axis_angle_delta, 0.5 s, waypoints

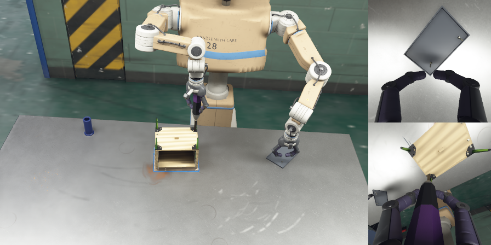R 343 -110 277, -6 4 -100, -54 -84 0, 26, tips 0 -26 145, 0 17 145. L 391 309 52, -14 0 -99, -6 100 0, 13, tips 0 15 130, 0 -14 130. Base. Camera 1726 -138 1416, -75 -1 -66, -4 100 3

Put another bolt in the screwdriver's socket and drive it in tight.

right position: -0.1 0.0 -0.3; rotation: -0.45 0.85 -0.27 0.3; gripper: 1.1; thumb: 0.0 2.6 -1.1; index: 0.0 -3.7 -2.2
left position: 0.0 0.0 -4.1; rotation: -0.68 0.05 0.73 0.4; gripper: 1.2; thumb: 0.0 -0.1 0.0; index: 0.0 0.1 0.0
base: 0.0 0.0 0.0
